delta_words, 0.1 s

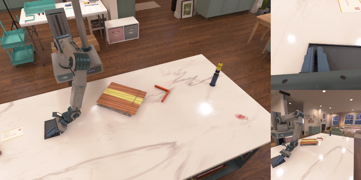R -572 1029 639, -76 50 -41, -48 0 88, 6. Base. Camera 1047, -1 70 71, 100 1 0

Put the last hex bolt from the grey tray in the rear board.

R right 2 up 15 tipaway 0 close 6 B500500500
